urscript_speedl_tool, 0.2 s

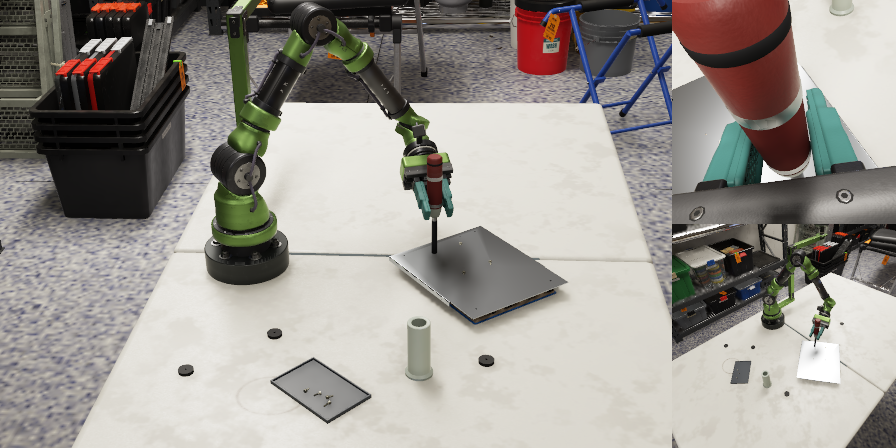R 160 884 1703, 16 44 -88, -98 0 -18, 34. Camera 1019, -2 47 88, 100 4 0

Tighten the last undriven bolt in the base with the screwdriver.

speedl(in_tool([0.000, 0.000, 0.000, 0.00, 0.00, 0.00]), a=5)
rq_move(255)
